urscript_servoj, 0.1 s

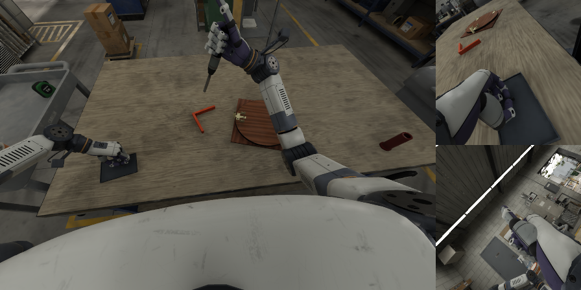R joints 36 15 -17 91 132 -55 17, 533 -36 428, -53 76 37, 84 43 33, 0, tips 68 94 80, 22 35 64, 5 32 59, -11 29 55, -27 35 67. L joints 46 72 -73 85 123 -66 -80, 411 375 7, -22 -6 -97, -19 98 -2, 0, tips 17 -38 106, 19 -56 108, 6 -43 74, -9 -40 66, -22 -39 59. Torso joints 670. Base. Camera 116 -9 604, 49 -6 -87, -13 -99 0
servoj([0.6348, 0.2599, -0.2930, 1.5909, 2.3097, -0.9635, 0.2921]) # right
rq_move(255) # right
set_thumb([0.068, 0.094, 0.080]) # right
set_index([0.022, 0.035, 0.064]) # right
set_middle([0.005, 0.032, 0.059]) # right
set_ring([-0.011, 0.029, 0.055]) # right
set_little([-0.027, 0.035, 0.067]) # right
servoj([0.8098, 1.2567, -1.2654, 1.4853, 2.1456, -1.1473, -1.3973]) # left
rq_move(255) # left
set_thumb([0.017, -0.038, 0.106]) # left
set_index([0.019, -0.056, 0.108]) # left
set_middle([0.006, -0.043, 0.074]) # left
set_ring([-0.009, -0.040, 0.066]) # left
set_little([-0.022, -0.039, 0.059]) # left
set_torso([0.670])
set_base([0.000, 0.000, 0.0000])

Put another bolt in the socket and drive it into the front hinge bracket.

servoj([0.6366, 0.2608, -0.2936, 1.5917, 2.3087, -0.9644, 0.2913]) # right
set_thumb([0.064, 0.096, 0.080]) # right
set_index([0.022, 0.036, 0.061]) # right
set_middle([0.005, 0.036, 0.056]) # right
set_ring([-0.011, 0.031, 0.051]) # right
set_little([-0.028, 0.037, 0.063]) # right
servoj([0.8022, 1.2530, -1.2664, 1.4799, 2.1460, -1.1415, -1.4050]) # left
set_thumb([0.017, -0.037, 0.106]) # left
set_little([-0.021, -0.039, 0.059]) # left
